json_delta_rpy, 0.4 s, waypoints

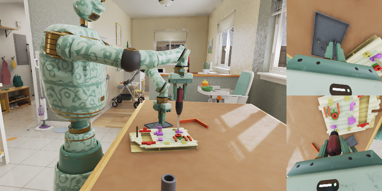R 579 -53 211, 0 0 -100, -96 -26 0, 34. L 486 67 31, 0 0 -100, 68 -73 0, 11. Base. Camera 536 -993 410, -15 97 -20, 99 15 0

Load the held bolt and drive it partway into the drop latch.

{"right": {"position": {"x": 0.3, "y": 1.7, "z": 0.4}, "rotation": {"roll": -0.2, "pitch": -0.2, "yaw": 0.1}, "grip": 0.22}}
